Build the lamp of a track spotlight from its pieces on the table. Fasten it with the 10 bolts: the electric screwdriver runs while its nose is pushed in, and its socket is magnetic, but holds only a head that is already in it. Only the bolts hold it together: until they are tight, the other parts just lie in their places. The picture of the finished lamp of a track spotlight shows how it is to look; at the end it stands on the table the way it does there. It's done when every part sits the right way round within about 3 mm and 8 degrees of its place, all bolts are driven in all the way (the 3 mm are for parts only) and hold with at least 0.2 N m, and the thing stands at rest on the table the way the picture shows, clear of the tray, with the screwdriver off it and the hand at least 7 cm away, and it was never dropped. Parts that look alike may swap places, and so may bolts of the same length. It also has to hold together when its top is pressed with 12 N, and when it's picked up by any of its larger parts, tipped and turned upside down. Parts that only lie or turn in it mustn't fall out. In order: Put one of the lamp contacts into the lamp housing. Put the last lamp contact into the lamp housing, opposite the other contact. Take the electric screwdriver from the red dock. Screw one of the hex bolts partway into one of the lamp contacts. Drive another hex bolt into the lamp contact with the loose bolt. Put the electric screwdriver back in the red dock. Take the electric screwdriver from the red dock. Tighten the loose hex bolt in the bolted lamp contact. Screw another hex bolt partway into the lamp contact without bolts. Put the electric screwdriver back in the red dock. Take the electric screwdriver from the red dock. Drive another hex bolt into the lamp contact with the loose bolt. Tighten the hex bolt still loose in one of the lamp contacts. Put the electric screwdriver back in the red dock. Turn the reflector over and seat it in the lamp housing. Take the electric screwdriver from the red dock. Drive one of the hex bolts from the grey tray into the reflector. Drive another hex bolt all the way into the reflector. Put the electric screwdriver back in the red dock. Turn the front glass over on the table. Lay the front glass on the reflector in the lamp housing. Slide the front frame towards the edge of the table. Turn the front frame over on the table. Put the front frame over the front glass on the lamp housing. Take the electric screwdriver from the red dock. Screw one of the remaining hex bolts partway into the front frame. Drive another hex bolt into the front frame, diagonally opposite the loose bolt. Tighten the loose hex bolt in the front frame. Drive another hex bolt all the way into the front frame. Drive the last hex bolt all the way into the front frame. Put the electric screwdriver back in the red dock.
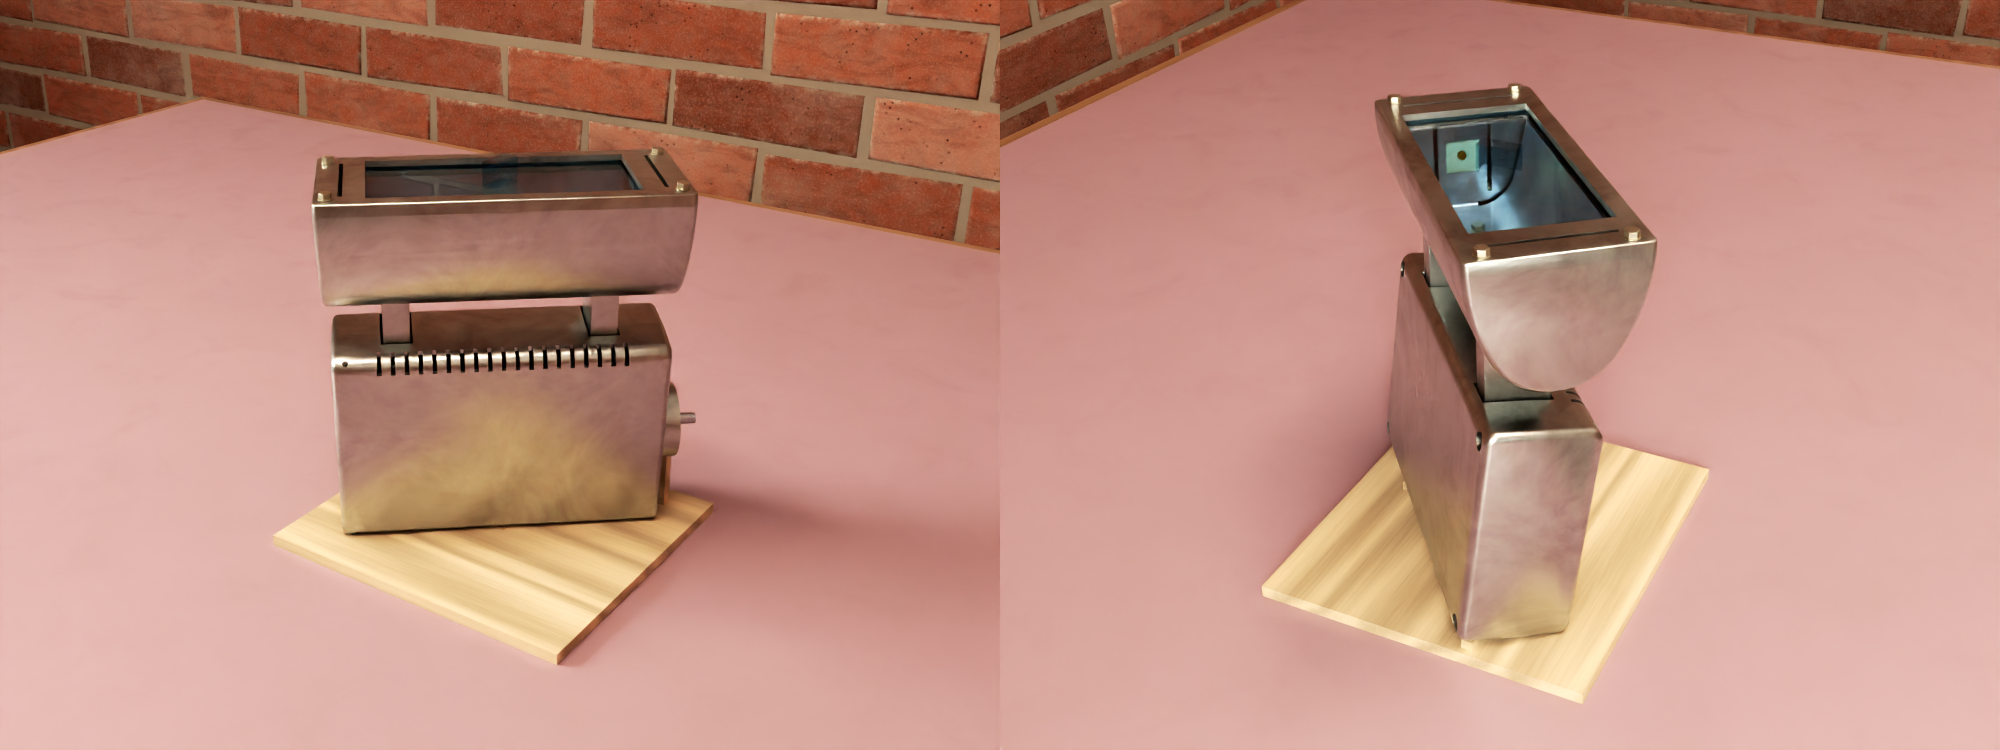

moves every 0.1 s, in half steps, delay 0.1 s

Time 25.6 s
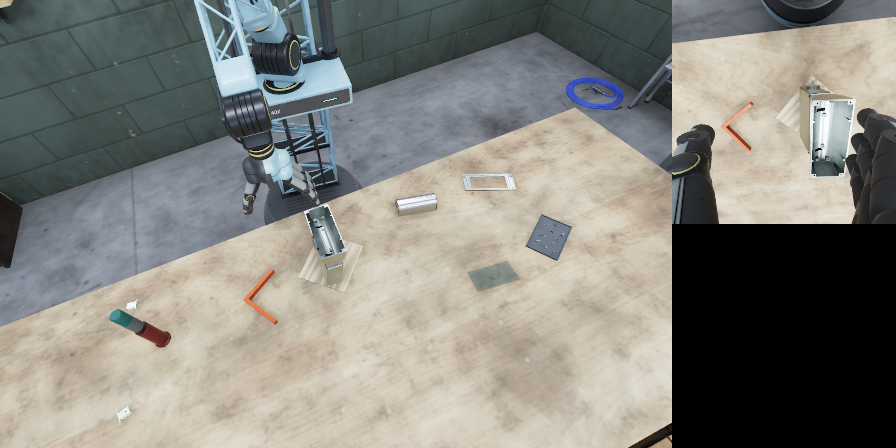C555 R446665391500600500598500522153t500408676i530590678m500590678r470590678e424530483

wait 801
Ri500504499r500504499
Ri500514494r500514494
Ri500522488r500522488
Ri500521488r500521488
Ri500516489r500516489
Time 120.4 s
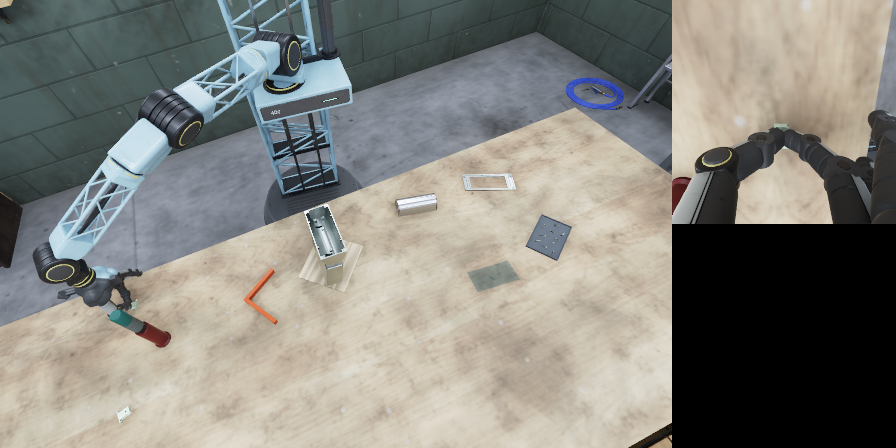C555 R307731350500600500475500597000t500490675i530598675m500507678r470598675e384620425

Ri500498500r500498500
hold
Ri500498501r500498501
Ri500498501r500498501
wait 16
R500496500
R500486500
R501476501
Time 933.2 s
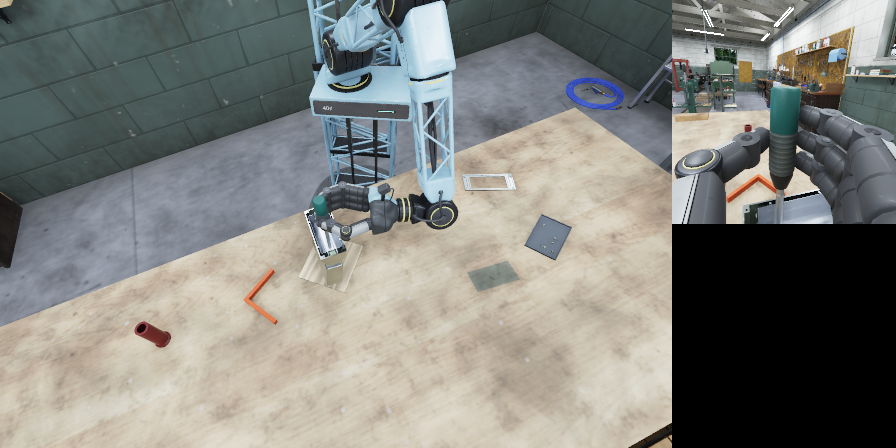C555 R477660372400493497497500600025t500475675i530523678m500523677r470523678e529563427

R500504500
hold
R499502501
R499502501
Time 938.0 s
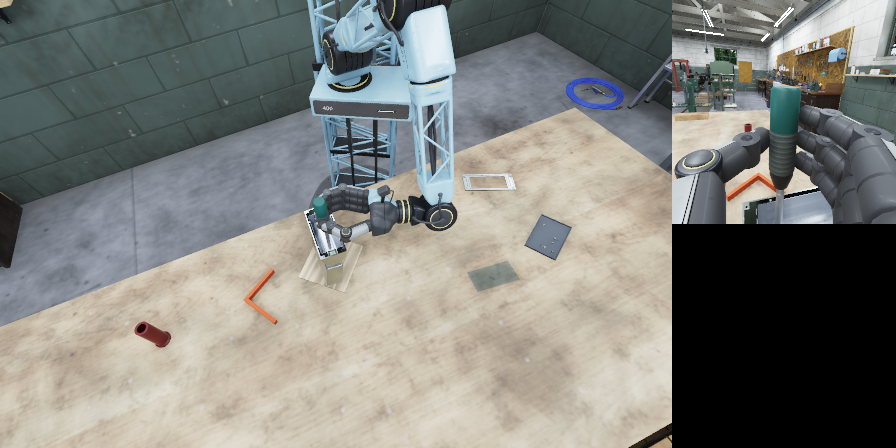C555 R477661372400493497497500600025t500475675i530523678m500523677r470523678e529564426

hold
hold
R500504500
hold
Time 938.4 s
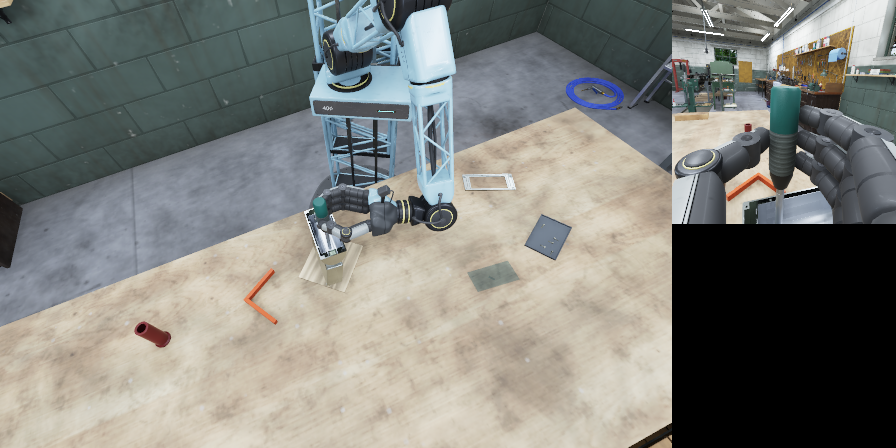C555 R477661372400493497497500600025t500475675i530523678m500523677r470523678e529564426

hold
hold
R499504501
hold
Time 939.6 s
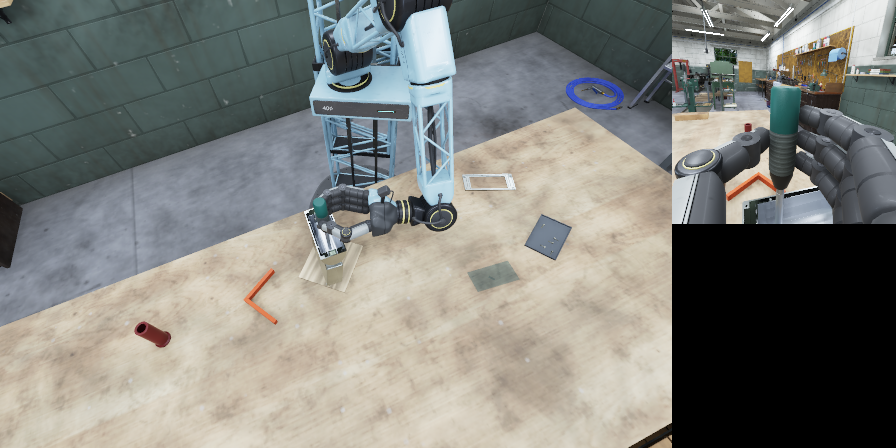C555 R477662372400493497497500600025t500475675i530523678m500523677r470523678e530564426

R500506500
hold
hold
hold
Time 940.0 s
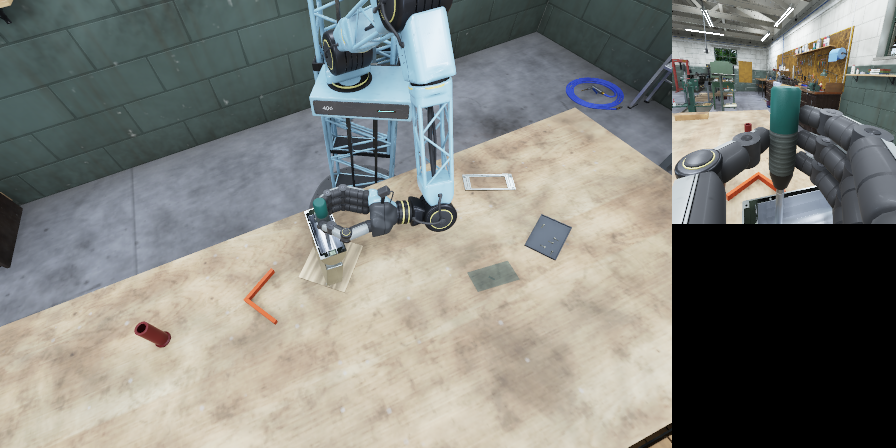C555 R477662372400493497497500600025t500475675i530523678m500523677r470523678e530565426

hold
hold
hold
hold
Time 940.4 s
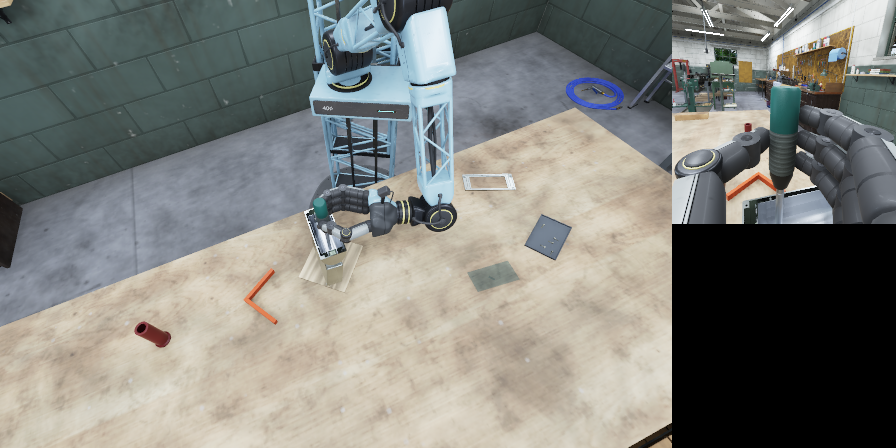C555 R477662372400493497497500600025t500475675i530523678m500523677r470523678e530565426

hold
hold
R500506500
hold
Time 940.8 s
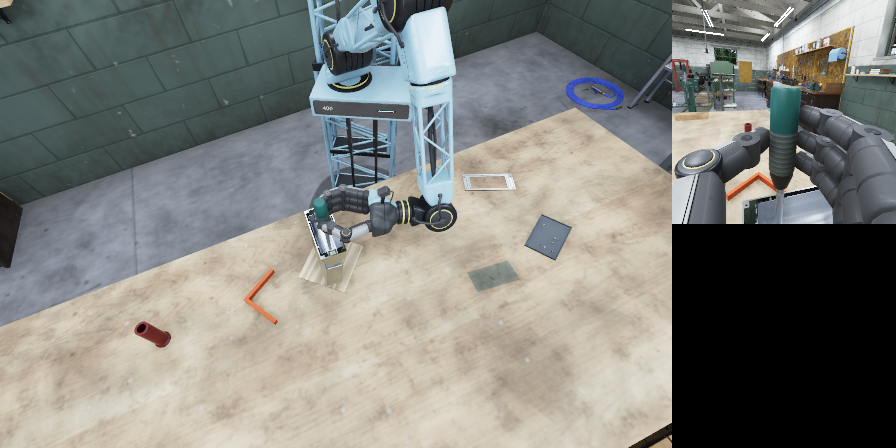C555 R477662372400493497497500600025t500475675i530523678m500523677r470523678e530565426

hold
hold
hold
hold
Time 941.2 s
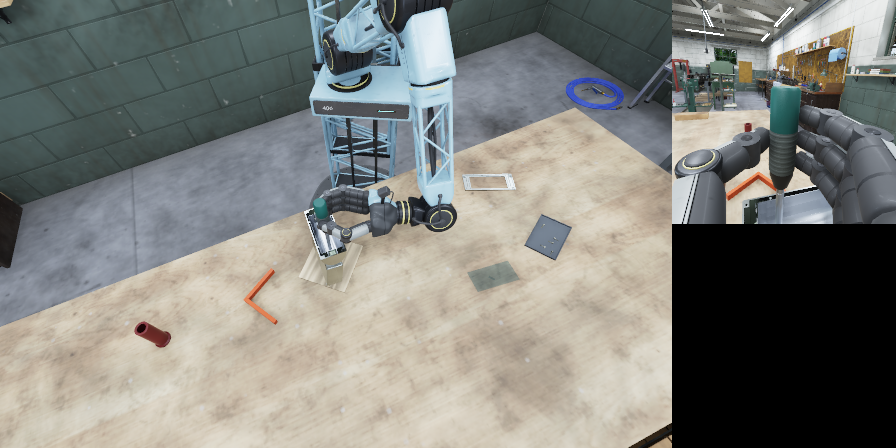C555 R477662372400493497497500600025t500475675i530523678m500523677r470523678e530565426

hold
hold
hold
R500506500
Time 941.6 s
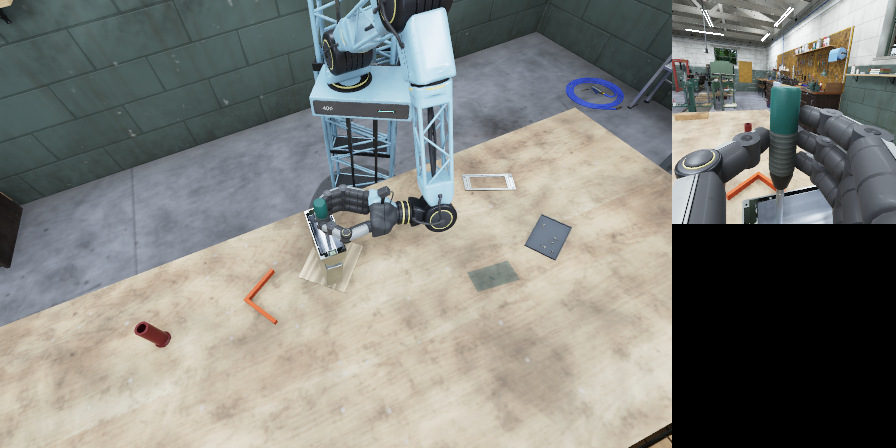C555 R477662372400493497497500600025t500475675i530523678m500523677r470523678e530565426

hold
R499504499
hold
R500504500
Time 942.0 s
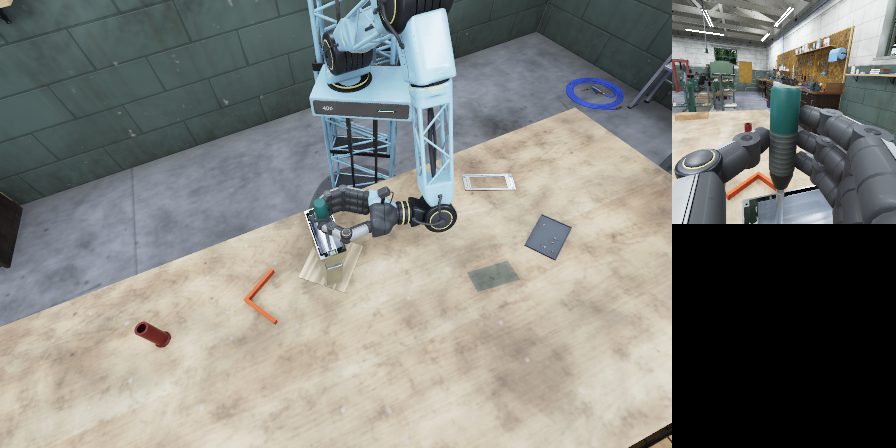C555 R477662372400493497497500600025t500475675i530523678m500523677r470523678e530565426

hold
hold
hold
R499506501i500487496
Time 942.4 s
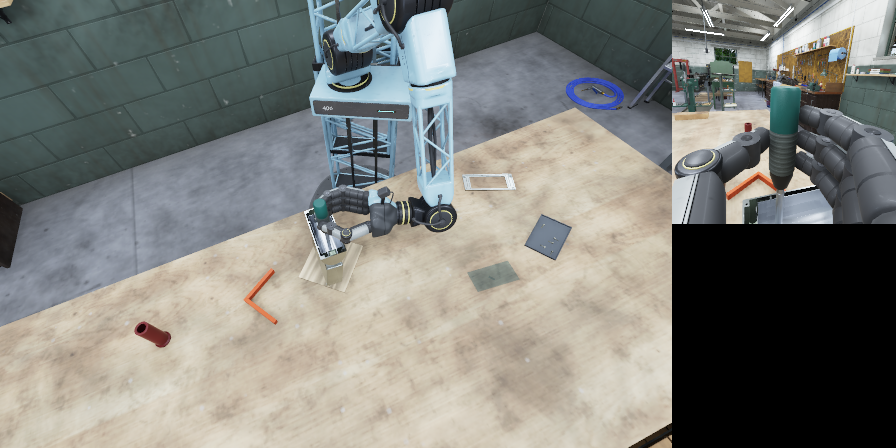C555 R477662372400493497497500600025t500475675i530523678m500523677r470523678e530565426

hold
R500504500
Rt500519493i500485494m500486494r500486494
hold
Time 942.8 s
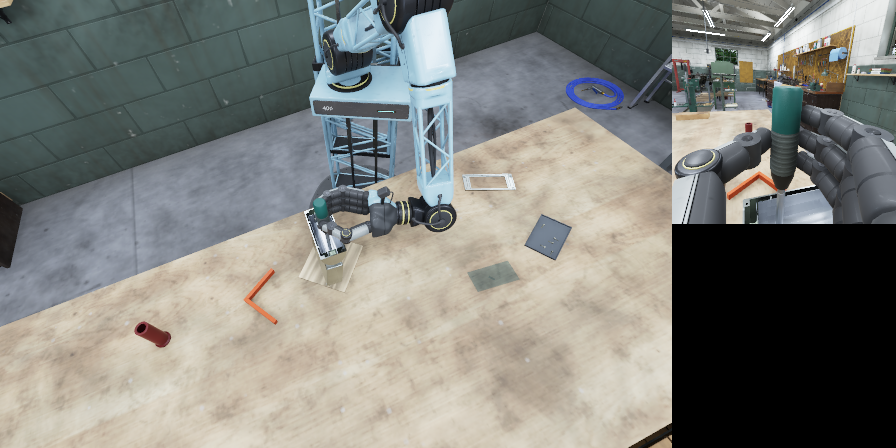C555 R477663372400493496496500600025t500475675i530524679m500524678r470523678e530565426

Rm500487495r500487495
R500506500i500488496m500488496
hold
hold
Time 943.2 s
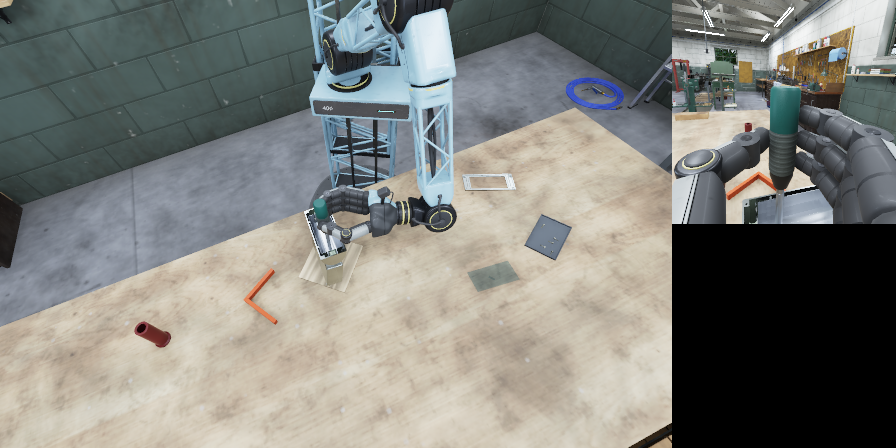C555 R477663372400493497497500600025t500474675i530523678m500523677r470523677e530565426

hold
hold
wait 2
Re629516544
hold
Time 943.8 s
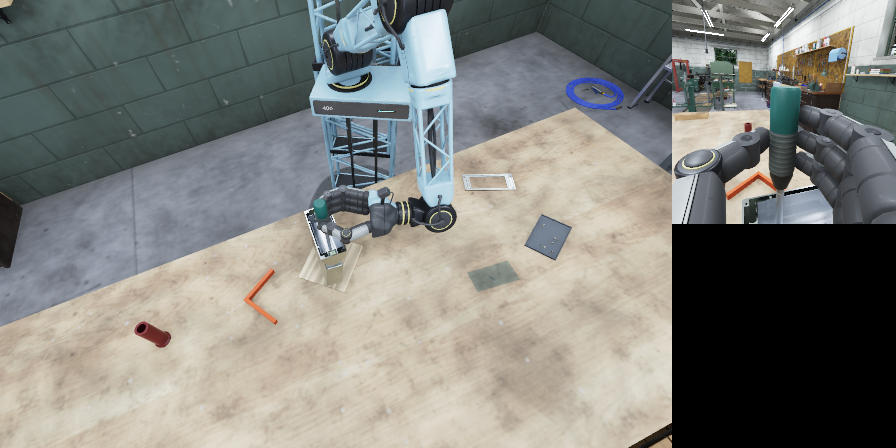C555 R476663372400493497497500600025t500474675i530523678m500523677r470522677e534566427

Rr500488496
hold
Rt500521492
hold
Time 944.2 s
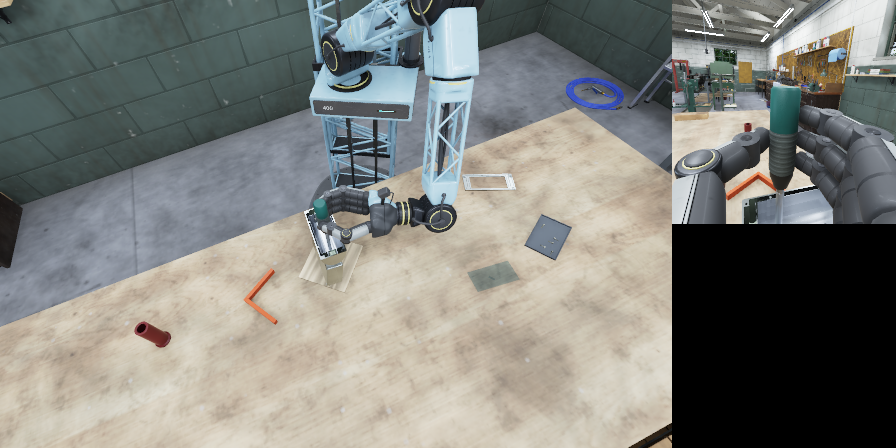C555 R477663372400493497497500600025t500474675i530523678m500523677r470523677e546567431

hold
hold
hold
hold
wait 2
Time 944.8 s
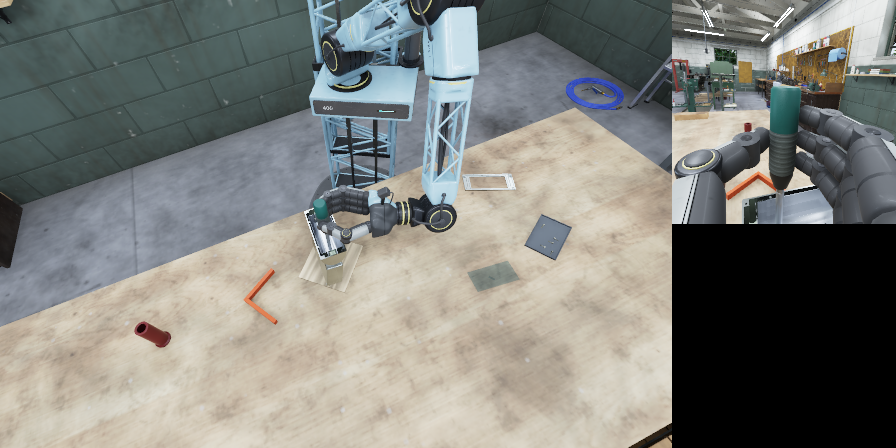C555 R477663372400493497497500600025t500474675i530523678m500523677r470523677e546567431

hold
Ri500487496
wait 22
R500502500
R500500500
R500498500
R500494500
R500486500
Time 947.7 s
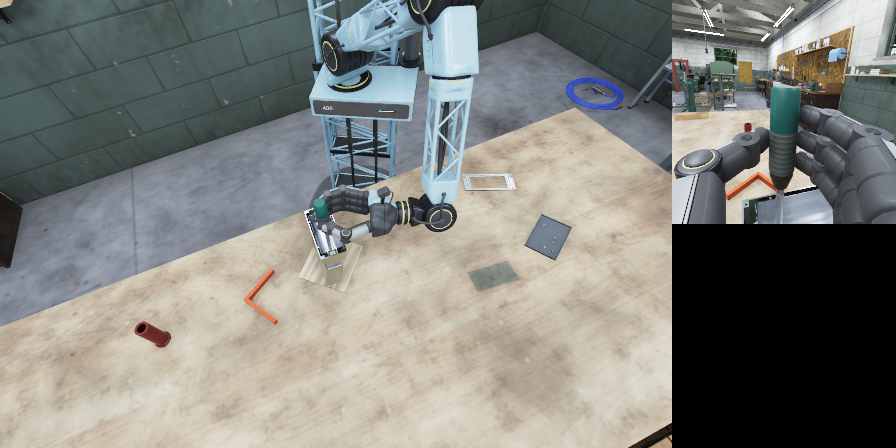C555 R477662372400493497497500600025t500474675i530523678m500523677r470523677e546566432

R500476500
R500462500
R499456501
R500448500
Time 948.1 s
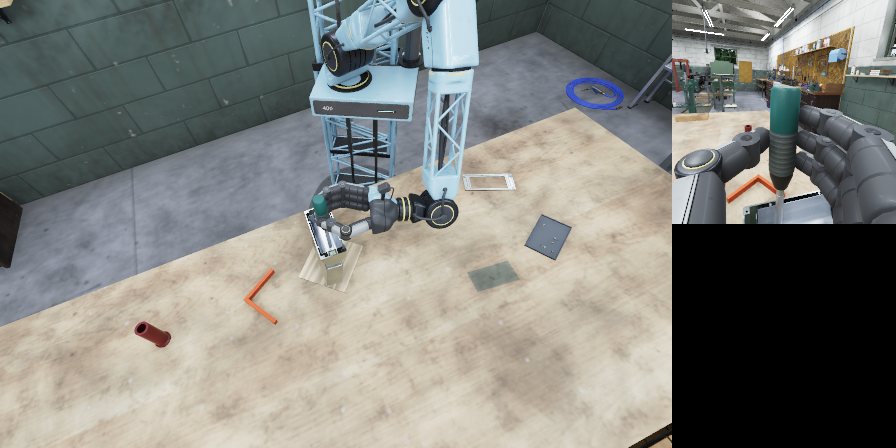C555 R477656372400493497497500600025t500474675i530523678m500523677r470523677e544561435

R501440499499500499500
R509432495494502497500
R515428489492502494500
R523426484486502491500
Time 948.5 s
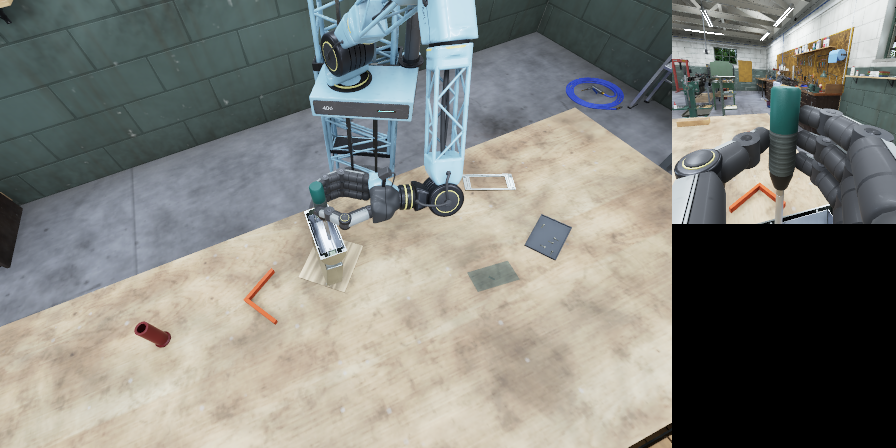C555 R479643371400495498498502600025t500474675i530523678m500523677r470523677e541552442

R532424481482504487500
R542422475475506482500
R552422468471508478500
R559426464467508476500
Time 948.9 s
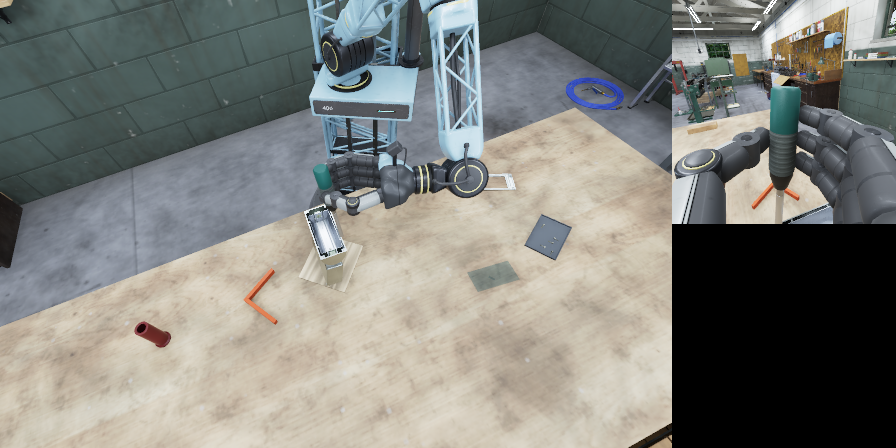C555 R486627366400507501502518598025t500474675i530523678m500523677r470523677e537543451

R565430461464510473500
R569434460463512472500
R572438460461516470500
R576444462460518472500i500487495
